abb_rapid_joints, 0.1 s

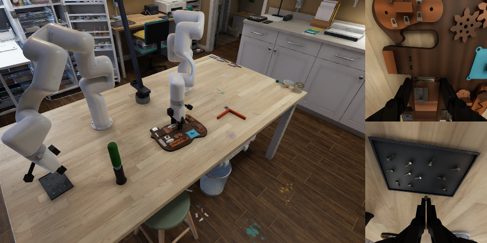R joints -10 17 -46 132 26 54 3, 302 -632 54, -2 28 -96, -98 -21 -4, 2. L joints 42 18 5 130 -2 31 132, 378 -11 36, 0 -1 -100, 99 -10 0, 58. Camera 1099 -630 826, -57 53 -63, 66 75 2
T_ROB_R: MoveAbsJ [-9.6,17.1,-46.2,131.8,25.5,53.8,3.2], vmax, fine, tool0;
T_ROB_R: g_MoveTo 1.9;
T_ROB_L: MoveAbsJ [41.8,17.8,4.9,130.1,-1.8,31.5,132.2], vmax, fine, tool0;
T_ROB_L: g_MoveTo 58.2;

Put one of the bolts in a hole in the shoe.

T_ROB_R: MoveAbsJ [-8.0,7.9,-44.3,138.3,21.5,49.9,-12.1], vmax, fine, tool0;
T_ROB_R: g_MoveTo 0.0;
T_ROB_L: MoveAbsJ [41.8,17.4,5.0,130.1,-1.8,31.9,132.1], vmax, fine, tool0;
T_ROB_L: g_MoveTo 57.7;
